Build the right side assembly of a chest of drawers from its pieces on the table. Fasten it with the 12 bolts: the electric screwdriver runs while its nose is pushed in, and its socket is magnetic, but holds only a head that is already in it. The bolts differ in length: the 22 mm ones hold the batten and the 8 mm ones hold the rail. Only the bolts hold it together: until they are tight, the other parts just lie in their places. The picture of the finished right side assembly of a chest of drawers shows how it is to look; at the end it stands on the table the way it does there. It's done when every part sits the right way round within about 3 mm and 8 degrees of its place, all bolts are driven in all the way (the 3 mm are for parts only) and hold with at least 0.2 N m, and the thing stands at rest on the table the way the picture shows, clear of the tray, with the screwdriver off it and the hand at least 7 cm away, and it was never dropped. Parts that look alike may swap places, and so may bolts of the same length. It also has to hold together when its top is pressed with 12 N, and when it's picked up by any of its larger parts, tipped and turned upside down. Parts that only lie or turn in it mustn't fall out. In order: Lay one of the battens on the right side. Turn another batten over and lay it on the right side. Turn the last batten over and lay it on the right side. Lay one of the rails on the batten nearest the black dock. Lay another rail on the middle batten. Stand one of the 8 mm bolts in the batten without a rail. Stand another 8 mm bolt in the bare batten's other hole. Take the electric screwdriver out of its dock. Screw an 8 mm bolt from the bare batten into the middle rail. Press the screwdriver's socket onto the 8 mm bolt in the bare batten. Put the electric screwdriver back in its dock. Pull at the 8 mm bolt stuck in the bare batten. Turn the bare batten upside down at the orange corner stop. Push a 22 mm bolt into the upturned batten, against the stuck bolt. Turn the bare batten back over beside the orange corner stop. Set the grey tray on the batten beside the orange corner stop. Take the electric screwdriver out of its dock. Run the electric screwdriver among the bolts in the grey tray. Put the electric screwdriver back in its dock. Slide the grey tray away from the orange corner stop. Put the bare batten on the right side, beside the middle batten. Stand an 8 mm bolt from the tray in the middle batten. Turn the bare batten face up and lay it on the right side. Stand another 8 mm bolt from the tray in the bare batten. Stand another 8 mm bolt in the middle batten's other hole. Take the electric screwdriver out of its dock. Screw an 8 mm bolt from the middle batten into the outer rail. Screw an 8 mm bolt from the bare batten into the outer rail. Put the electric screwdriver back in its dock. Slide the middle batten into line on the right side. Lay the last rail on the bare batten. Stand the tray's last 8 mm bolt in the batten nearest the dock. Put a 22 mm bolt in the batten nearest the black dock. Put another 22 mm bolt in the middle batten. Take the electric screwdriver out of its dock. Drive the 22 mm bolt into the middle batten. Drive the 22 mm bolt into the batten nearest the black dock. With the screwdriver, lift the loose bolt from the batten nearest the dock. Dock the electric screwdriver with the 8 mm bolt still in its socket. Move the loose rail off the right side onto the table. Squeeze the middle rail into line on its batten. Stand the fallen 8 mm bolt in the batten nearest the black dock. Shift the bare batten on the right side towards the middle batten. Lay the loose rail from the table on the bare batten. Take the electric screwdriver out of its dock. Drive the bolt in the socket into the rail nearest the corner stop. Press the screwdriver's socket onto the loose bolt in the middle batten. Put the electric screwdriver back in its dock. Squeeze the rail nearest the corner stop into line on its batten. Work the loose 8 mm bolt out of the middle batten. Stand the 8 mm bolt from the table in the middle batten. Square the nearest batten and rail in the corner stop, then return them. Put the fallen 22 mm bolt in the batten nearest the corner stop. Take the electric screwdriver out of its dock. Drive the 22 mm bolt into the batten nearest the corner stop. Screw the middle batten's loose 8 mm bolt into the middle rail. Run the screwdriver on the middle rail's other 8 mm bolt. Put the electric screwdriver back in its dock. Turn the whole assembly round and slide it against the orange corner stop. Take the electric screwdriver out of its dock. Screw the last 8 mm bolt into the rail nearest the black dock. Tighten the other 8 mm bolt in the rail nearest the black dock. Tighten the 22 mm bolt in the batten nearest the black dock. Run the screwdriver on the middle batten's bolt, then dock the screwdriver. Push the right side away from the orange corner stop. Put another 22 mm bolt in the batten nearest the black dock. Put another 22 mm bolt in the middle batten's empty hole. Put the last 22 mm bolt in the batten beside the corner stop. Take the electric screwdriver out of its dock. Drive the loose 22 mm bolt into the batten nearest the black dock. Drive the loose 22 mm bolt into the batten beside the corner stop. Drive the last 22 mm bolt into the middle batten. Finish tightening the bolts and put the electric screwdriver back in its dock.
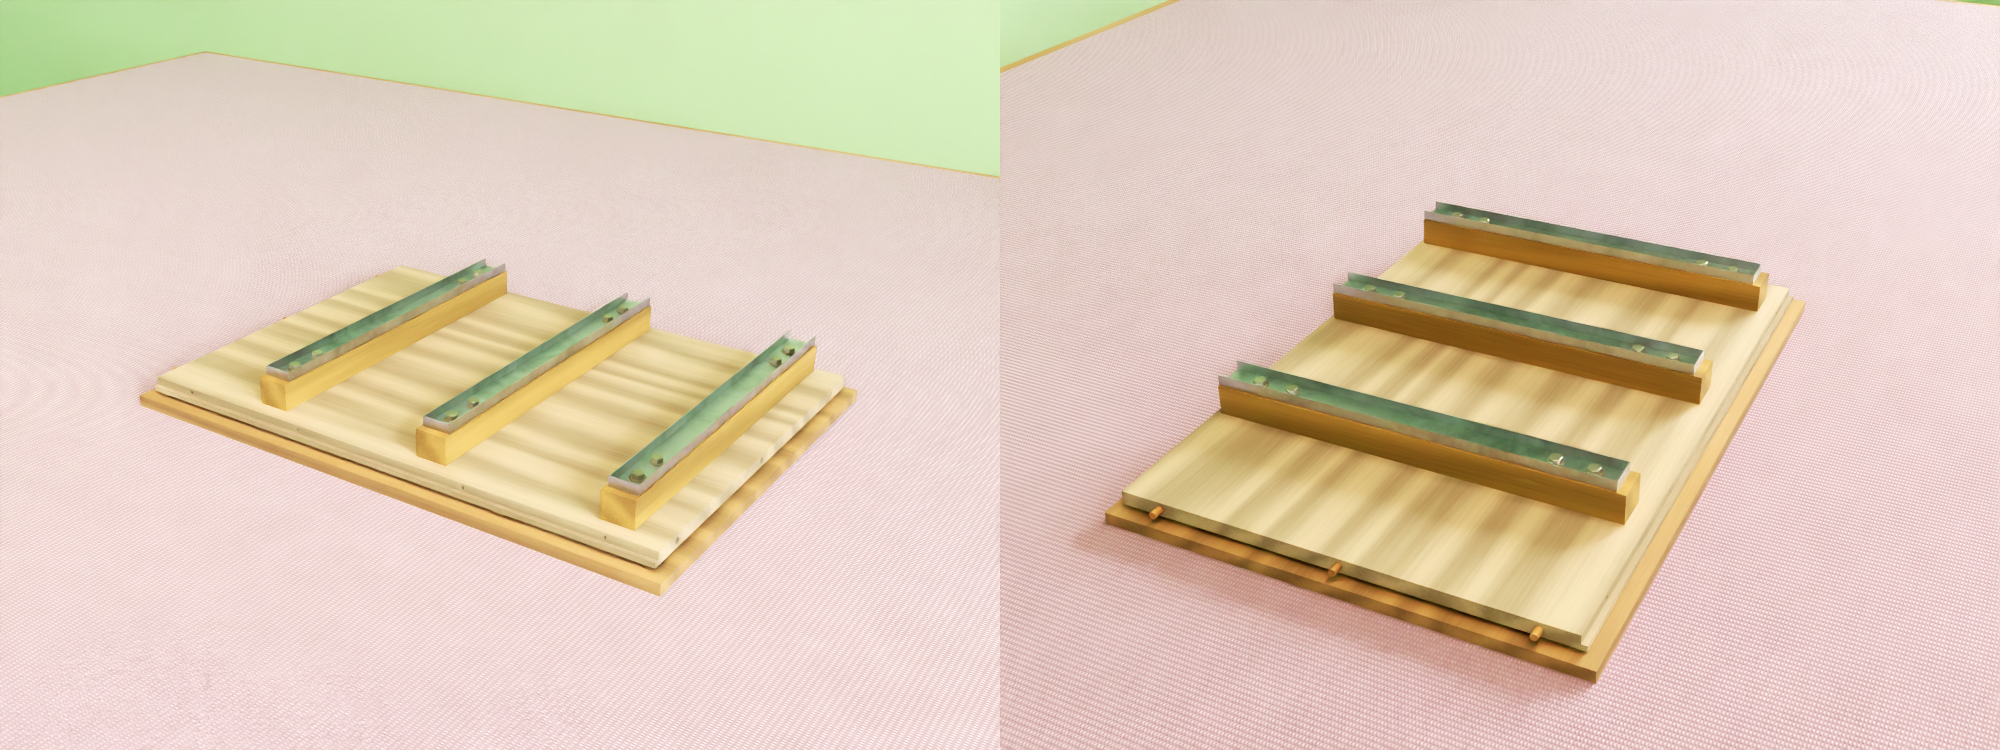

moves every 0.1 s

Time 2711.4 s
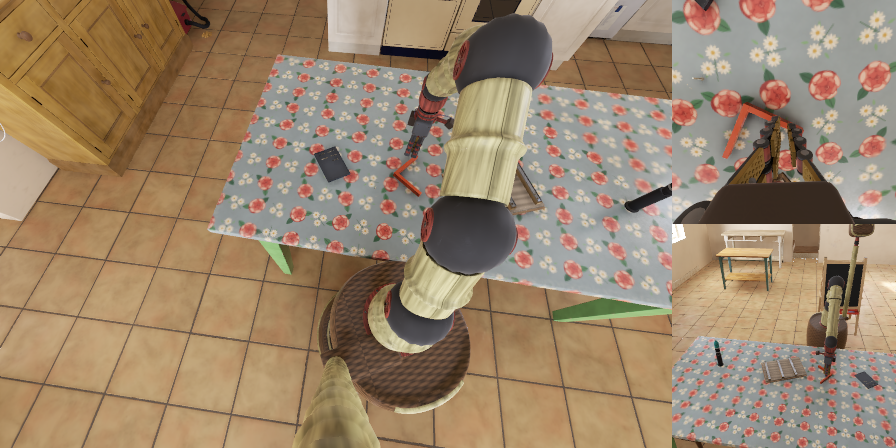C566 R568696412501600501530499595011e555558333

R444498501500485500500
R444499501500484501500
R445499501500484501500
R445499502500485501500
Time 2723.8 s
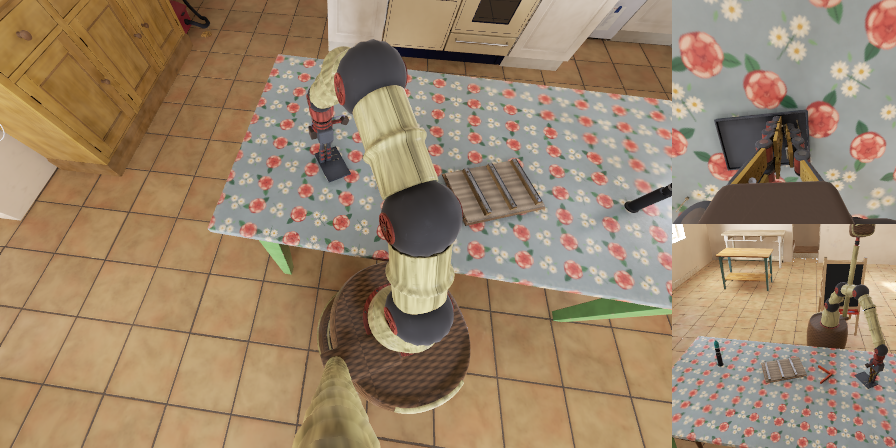C566 R488711416500600501465499594006e515571341

hold
hold
hold
hold
hold
hold
R501498499
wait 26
R501498499
R501495499
R501490499
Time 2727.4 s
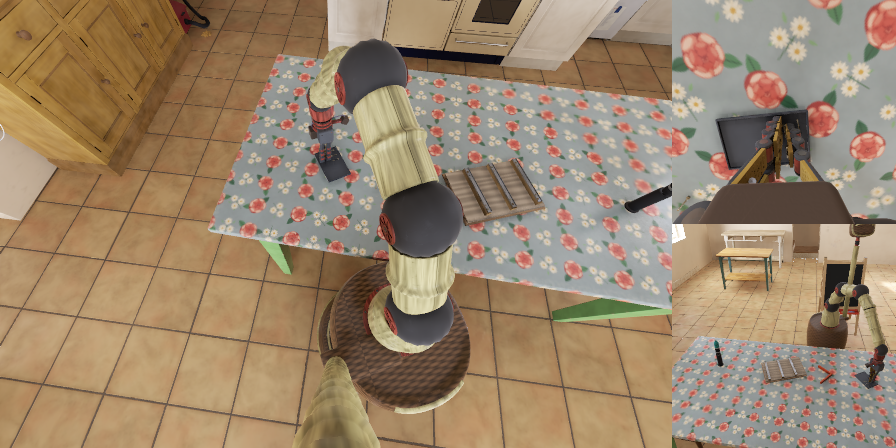C567 R488710415500600501465499594006e515571341

R500484499
R501479499
R502473500
R505471499500502500500
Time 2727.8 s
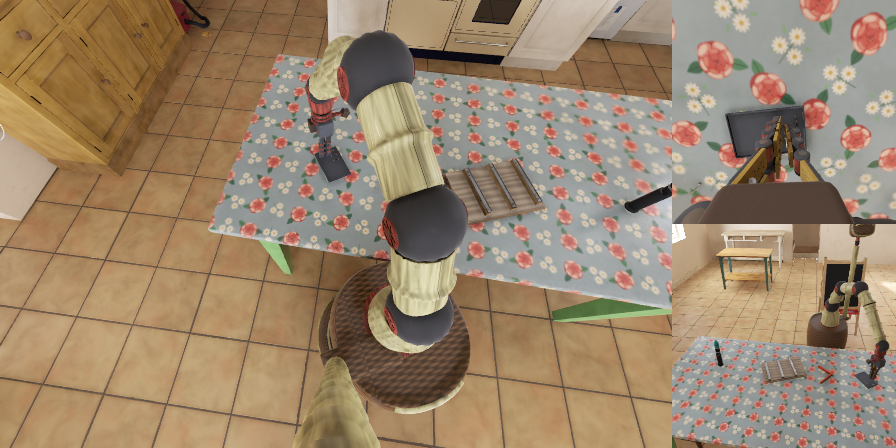C566 R488701415500600501465499594006e516566338

R512474495500505500500
R520480491500508500500
R529487486500512500500
R537493482499516500500
